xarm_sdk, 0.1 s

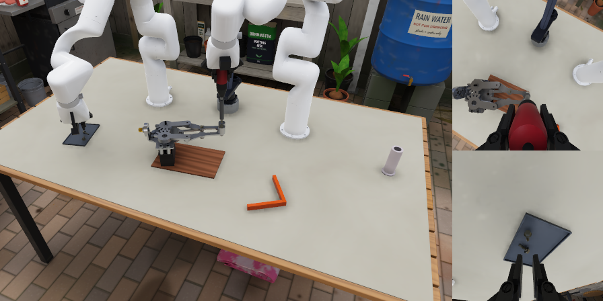R 445 -462 77, -27 -21 -94, 62 -78 0, 15. L 315 99 343, -33 -18 -93, -51 86 1, 37. Camera 1285 499 881, -72 -28 -64, -37 93 0
right.set_servo_cartesian([444.9, -461.9, 76.5, 180.0, 19.8, 38.3])
right.set_gripper_position(143)
left.set_servo_cartesian([315.3, 99.1, 342.9, 179.5, -21.9, -149.2])
left.set_gripper_position(354)

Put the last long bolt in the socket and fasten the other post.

right.set_servo_cartesian([445.0, -461.8, 76.5, 180.0, 19.8, 38.4])
left.set_servo_cartesian([316.6, 98.6, 341.9, 179.5, -21.9, -149.2])
left.set_gripper_position(267)
